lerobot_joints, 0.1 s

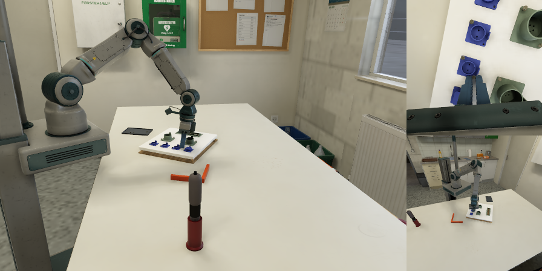R joints -10 55 -37 106 -131 -47 -15, 507 -130 48, -12 11 -99, 67 75 0, 6. Torso joints 546. Base. Camera -253 -1186 569, 60 72 -34, 77 -64 2
{"j1.pos": -10.0, "j2.pos": 55.2, "j3.pos": -37.3, "j4.pos": 105.6, "j5.pos": -130.6, "j6.pos": -47.2, "j7.pos": -15.2, "grip.pos": 6, "t1.pos": 546.4, "forward.pos": 0.0, "left.pos": 0.0, "turn_left.pos": 0.0}

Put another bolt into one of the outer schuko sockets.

{"j1.pos": -10.0, "j2.pos": 55.4, "j3.pos": -37.1, "j4.pos": 105.7, "j5.pos": -130.5, "j6.pos": -47.0, "j7.pos": -15.3, "grip.pos": 0, "t1.pos": 546.4, "forward.pos": 0.0, "left.pos": 0.0, "turn_left.pos": 0.0}
